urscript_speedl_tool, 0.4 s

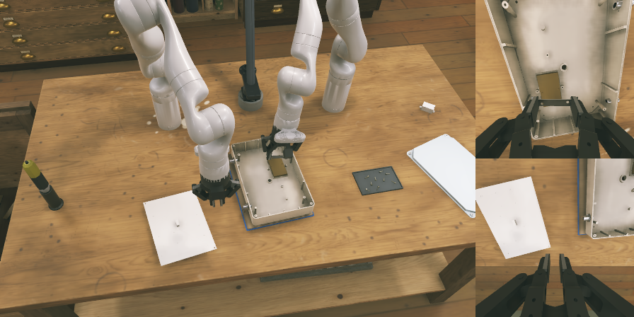R -60 940 586, 0 100 0, 99 0 14, 15. L 133 1021 814, -8 100 -1, -99 -8 -10, 51. Camera 1131, 0 79 61, 100 0 0

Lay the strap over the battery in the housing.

speedl(in_tool([0.000, 0.000, 0.000, 0.00, 0.00, 0.00]), a=5) # right
rq_move(210) # right
speedl(in_tool([-0.027, -0.016, 0.081, 0.16, 0.00, -0.31]), a=5) # left
rq_move(133) # left
